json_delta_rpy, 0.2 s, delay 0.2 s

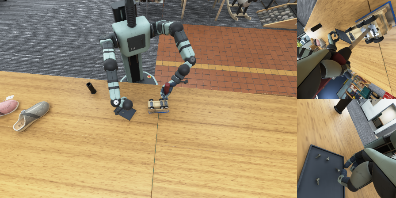R 488 -263 21, -2 0 -100, -100 -7 2, 0, tips 15 30 91, 15 49 92, 5 36 62, -9 33 55. L 652 2 206, 79 -46 -42, 61 69 39, 0, tips 15 -53 99, 18 -64 105, 4 -33 101, -10 -49 102. Base. Camera 1013 -270 983, -45 18 -87, 40 92 -1

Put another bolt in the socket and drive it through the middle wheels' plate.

{"right": {"position": {"x": -0.1, "y": 0.0, "z": -0.5}}, "left": {"thumb": {"thumb_x": 0.3, "thumb_y": -0.1, "thumb_z": -1.4}, "index": {"index_x": 0.0, "index_y": 1.0, "index_z": -0.6}, "middle": {"middle_x": -0.2, "middle_y": 1.6, "middle_z": -1.5}}}
